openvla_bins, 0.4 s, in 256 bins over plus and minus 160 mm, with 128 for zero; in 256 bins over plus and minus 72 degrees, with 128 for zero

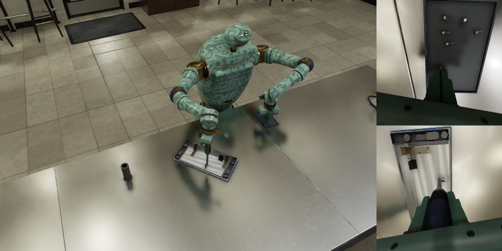R 99 115 1396, 2 73 68, -32 65 -69, 30. L 480 -23 1730, 2 72 69, 99 -11 8, 2. Base. Camera 1192, -2 -73 -68

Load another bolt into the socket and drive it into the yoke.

130 116 119 128 128 128 0 126 123 117 130 115 123 0 128 128 128
